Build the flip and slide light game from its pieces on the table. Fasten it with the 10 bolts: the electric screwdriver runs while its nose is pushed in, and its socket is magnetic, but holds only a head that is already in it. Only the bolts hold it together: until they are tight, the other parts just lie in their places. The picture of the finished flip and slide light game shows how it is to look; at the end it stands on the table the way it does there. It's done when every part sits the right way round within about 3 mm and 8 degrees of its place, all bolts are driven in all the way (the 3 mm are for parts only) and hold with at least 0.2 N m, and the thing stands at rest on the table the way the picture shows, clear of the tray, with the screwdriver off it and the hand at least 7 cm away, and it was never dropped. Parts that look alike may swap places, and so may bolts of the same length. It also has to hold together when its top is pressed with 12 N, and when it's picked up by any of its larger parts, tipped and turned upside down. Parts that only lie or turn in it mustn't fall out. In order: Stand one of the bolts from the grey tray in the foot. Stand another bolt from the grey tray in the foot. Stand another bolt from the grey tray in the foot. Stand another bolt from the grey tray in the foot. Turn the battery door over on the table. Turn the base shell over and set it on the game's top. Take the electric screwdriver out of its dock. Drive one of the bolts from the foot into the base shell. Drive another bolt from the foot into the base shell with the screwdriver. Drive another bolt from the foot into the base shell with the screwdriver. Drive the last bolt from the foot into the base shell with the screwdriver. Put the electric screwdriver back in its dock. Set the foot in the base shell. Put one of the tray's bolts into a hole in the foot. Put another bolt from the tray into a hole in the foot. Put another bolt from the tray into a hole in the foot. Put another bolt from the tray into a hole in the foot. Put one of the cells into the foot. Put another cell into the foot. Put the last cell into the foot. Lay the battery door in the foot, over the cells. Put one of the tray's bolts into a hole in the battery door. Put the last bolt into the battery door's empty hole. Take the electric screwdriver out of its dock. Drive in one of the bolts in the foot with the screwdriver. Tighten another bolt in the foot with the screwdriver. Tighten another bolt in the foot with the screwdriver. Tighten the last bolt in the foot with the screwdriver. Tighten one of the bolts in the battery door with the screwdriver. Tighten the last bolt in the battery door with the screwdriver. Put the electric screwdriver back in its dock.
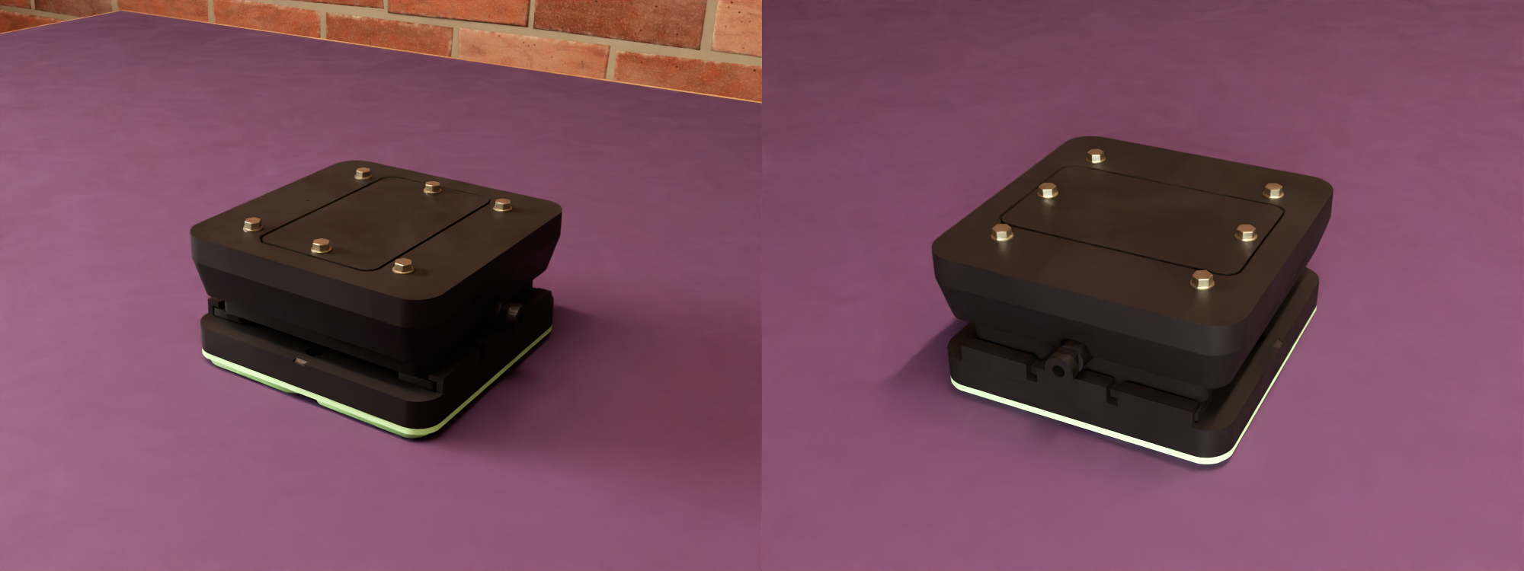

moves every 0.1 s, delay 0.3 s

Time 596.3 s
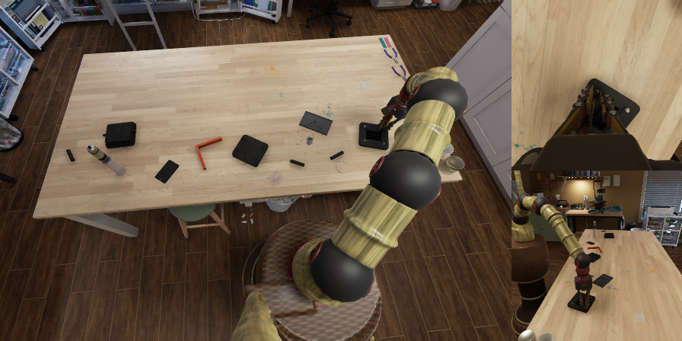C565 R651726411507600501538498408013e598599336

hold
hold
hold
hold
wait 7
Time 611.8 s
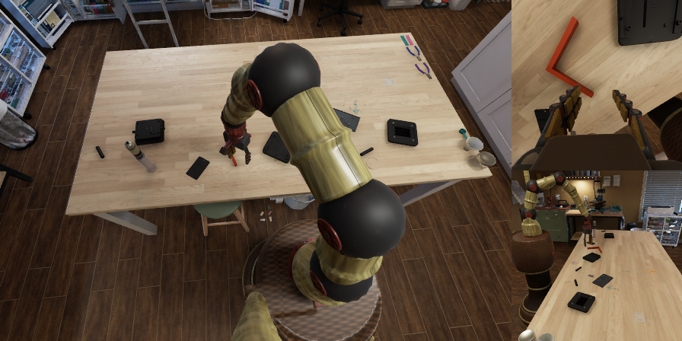C565 R479718367501600500586499449067e509562315

B499556499
B499552499
B499545500
B500537500
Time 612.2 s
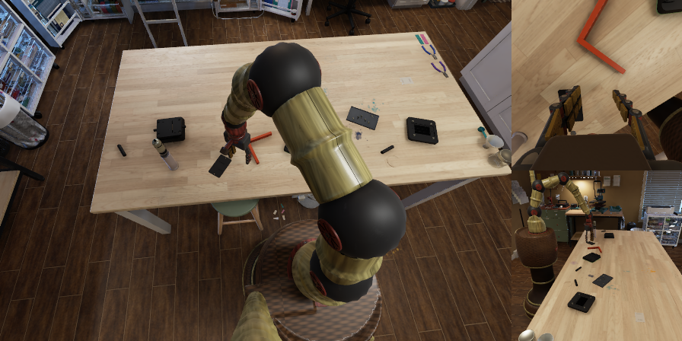C565 R480717367501600500586499449067e513561315

B500529500
B500520499
B500511499
hold
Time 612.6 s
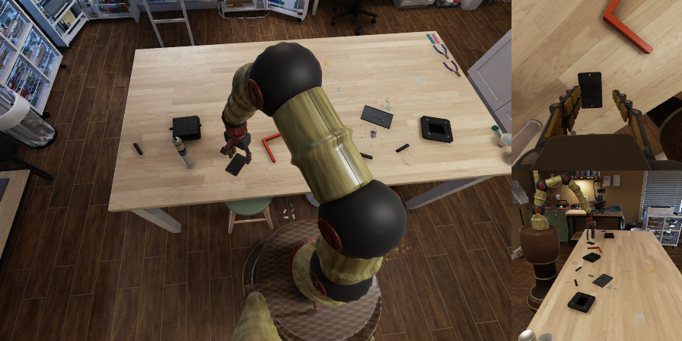C565 R481717368501600500586499449067e512561315

hold
hold
hold
hold
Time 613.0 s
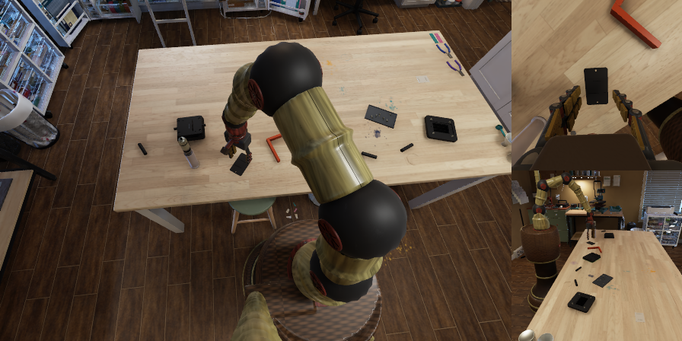C565 R481717367501600500586499449067e510561315

hold
hold
hold
hold
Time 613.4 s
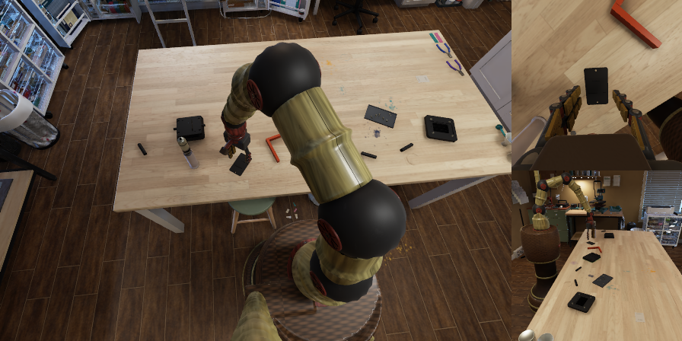C565 R480717367501600500586499449067e509562315

hold
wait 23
R502501498
R503507497500499500500
R503510496
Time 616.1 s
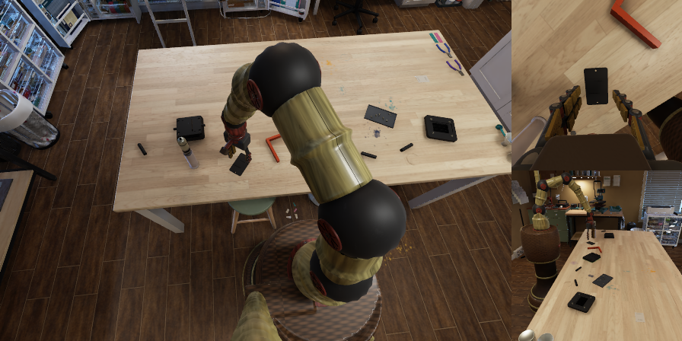C565 R480717367501600500586499449067e509562315

R503508497
R502504498
R503502498
R502501498
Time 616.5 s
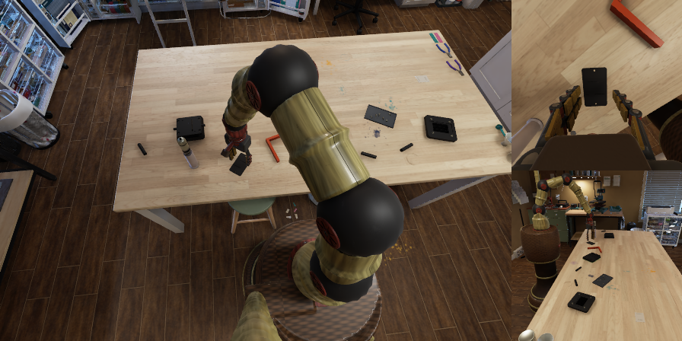C565 R481721366501600499587499450067e509564316

R502501499500499500500
R501500499
hold
hold
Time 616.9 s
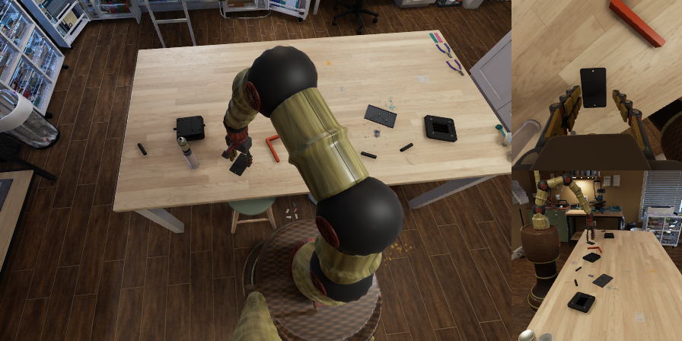C565 R481722366501600499587499450067e509564317

hold
R501499499
hold
hold
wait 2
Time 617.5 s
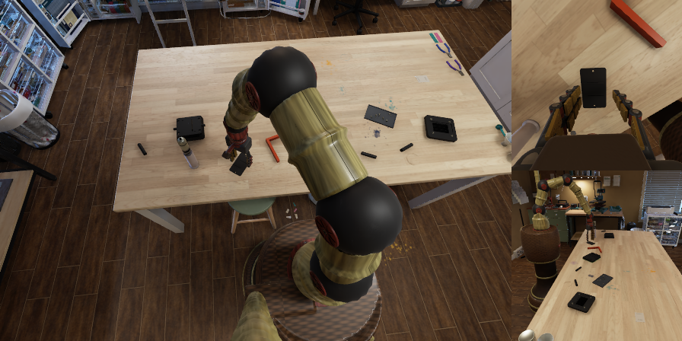C565 R481723366501600499587499451067e508565317

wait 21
R500500499
R498507499501501501500
R496512499
R497511499
R498505500
R500501499500501500500
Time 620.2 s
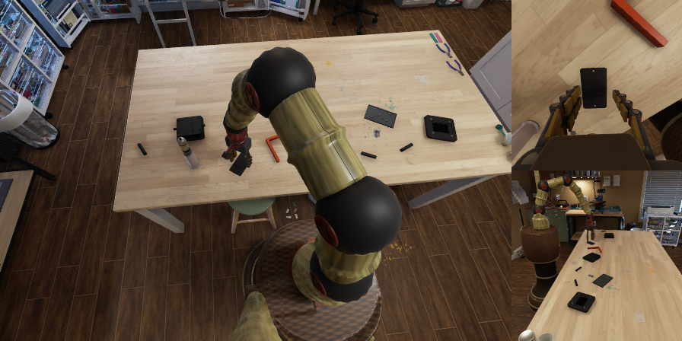C565 R480725366501600500587499450067e507567318

R500501498
R500501499
R500501499
hold
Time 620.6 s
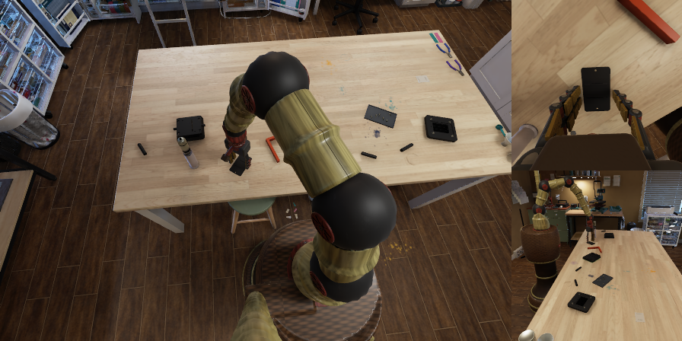C565 R479728366501600500586499449067e506568319

hold
hold
hold
hold
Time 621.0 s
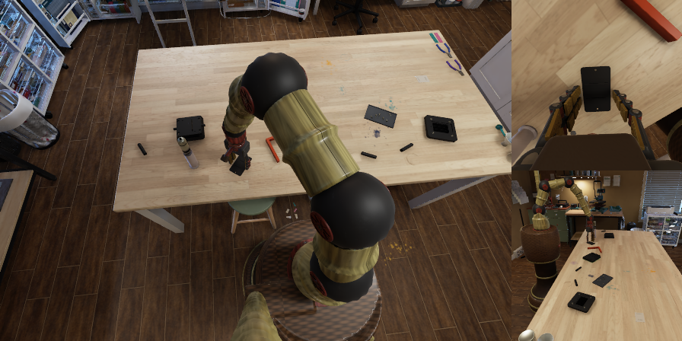C565 R479729366501600500586499449067e506569319

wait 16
R501499499501500501500
R501501500
R502503499500499501500
R502504499
hold
R501501499
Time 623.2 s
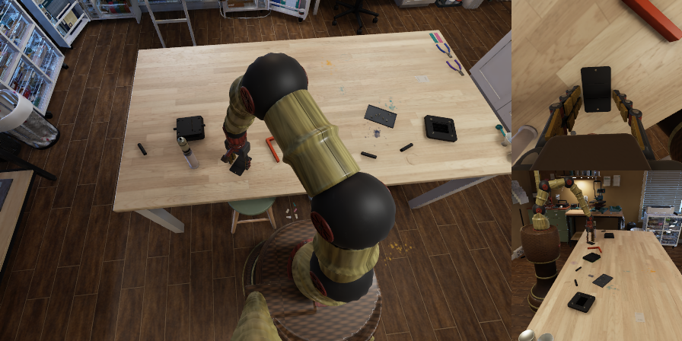C565 R479729366500600501586500449067e506569319

hold
R500500499
R501498499
R501498499
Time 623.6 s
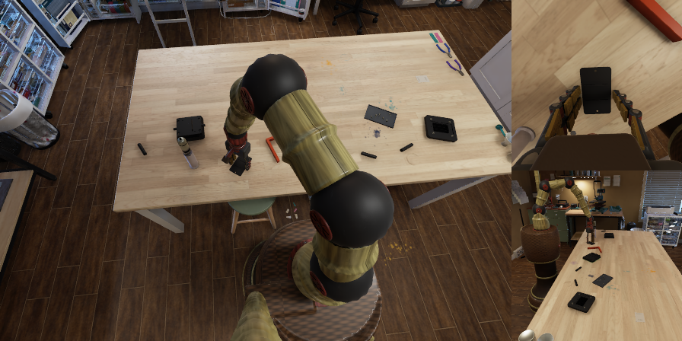C565 R479731366500600500587500450067e506570320

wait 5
R500500499
R500501499501500500491
hold
R501501499500500501500
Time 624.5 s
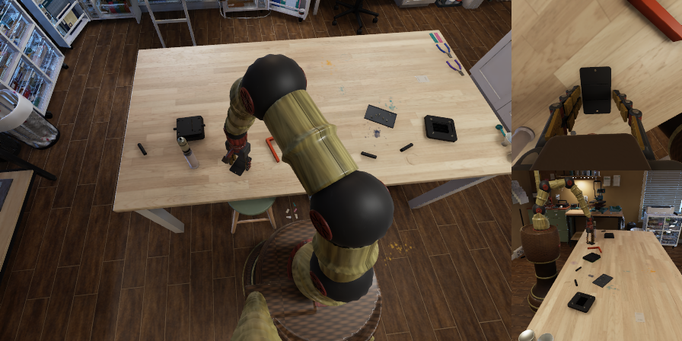C565 R479731366500600500587500450067e506570320

hold
hold
hold
R500501499
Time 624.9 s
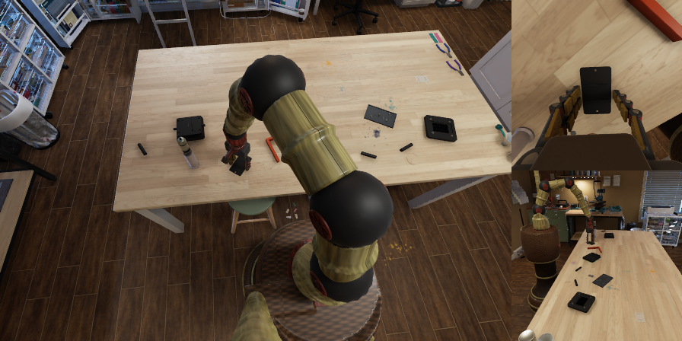C565 R479731366500600500587500450067e506570321

hold
R500501499501500501495
hold
hold
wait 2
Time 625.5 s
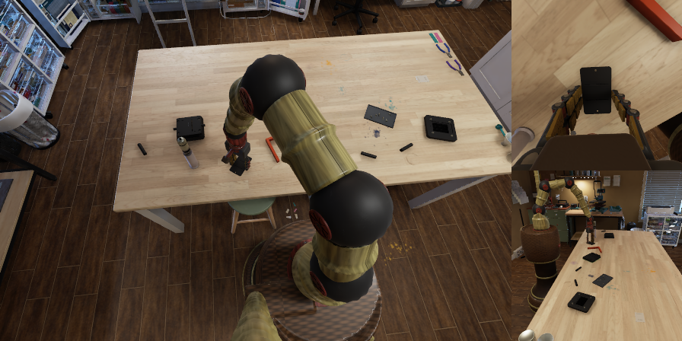C565 R479731366500600500587500450062e505570320

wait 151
R500499499
R500494500
R500486500
R502477499
R504475496498494501500
R507479492497484501500
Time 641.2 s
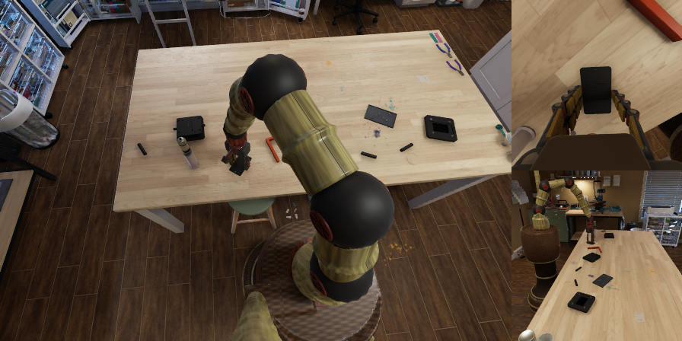C565 R479730366500600501587501450062e506570320

R511486489495474501500
R514491488494468501500
R515493490493465501500
R516495491494465500500
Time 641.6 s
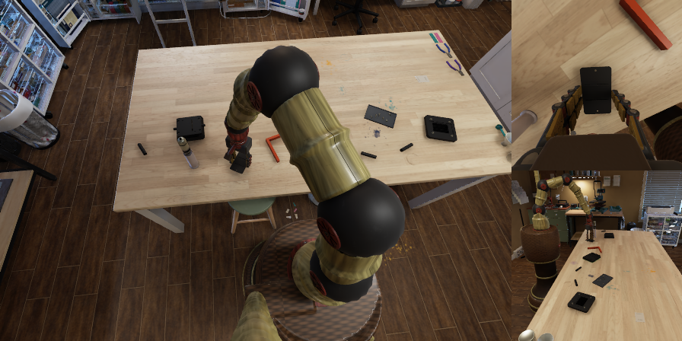C565 R481721363498600497595501469062e510563316

R515495493494464499500
R514495494494464498500
R513495498494464497500
R513496499494465496500
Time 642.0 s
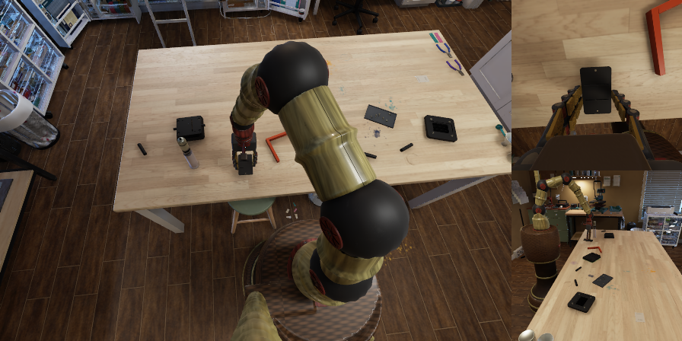C565 R487719360502599488598501518062e512562317

R511496501495465496500
R509496502496464496500
R507496503497464495500
R505496504497465494500
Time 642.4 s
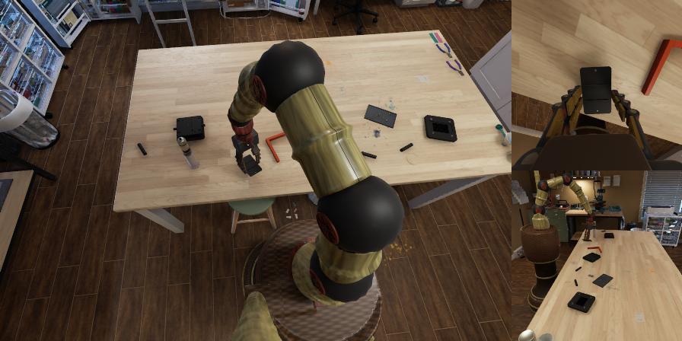C565 R493718359514598483577501564062e511563318

R503496505498465494500
R502496505498464494500
R500496505499464494500
R497495504501465493500
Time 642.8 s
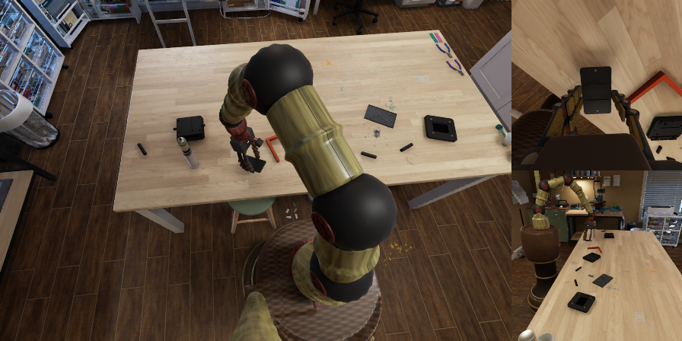C565 R495717361528595489536500593062e506564318

R495496503502466494500
R494496503502469495500
R495497502501476496500
R498498501501487498500
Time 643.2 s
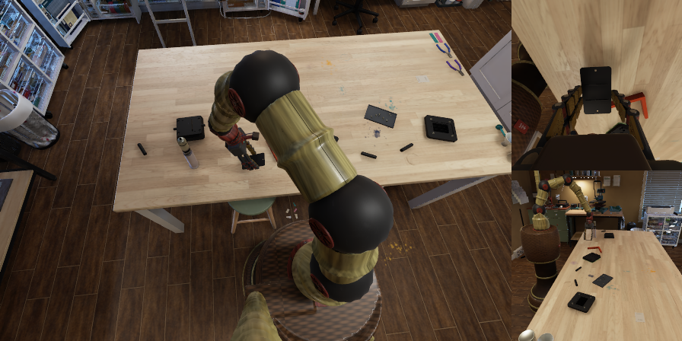C565 R494716364538592503492500600062e502564314

R500498500501494499500
R500497500500497500500
R500498499500497500500
hold
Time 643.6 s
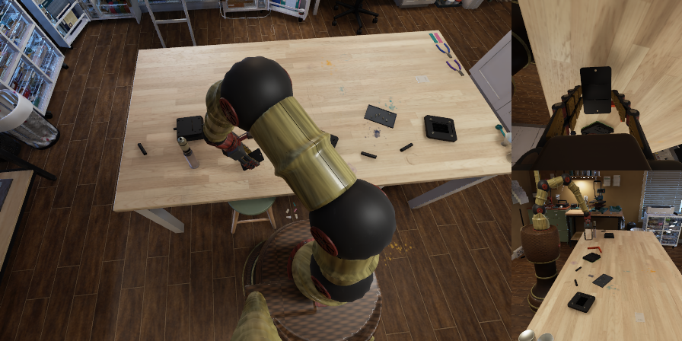C565 R493715365540590516463500593062e499563310

R501498499501499500500
R501498499
hold
hold
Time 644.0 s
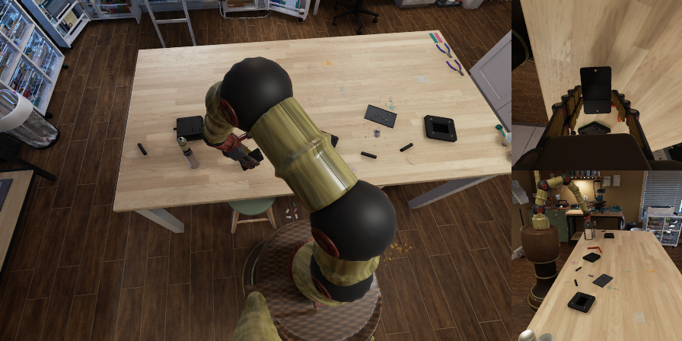C565 R492715365539590517461500592062e499563310

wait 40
R502498500500500499500
R504497501501500497500
R506496502503500493500
R510494503505500488500
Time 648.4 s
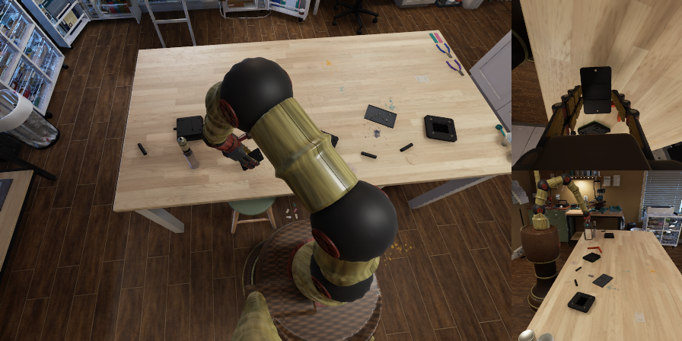C565 R492715365540590518461499592062e499563310

R513494504507500483500
R516495505509499480500
R517496506510499478500
R517496506510500478500
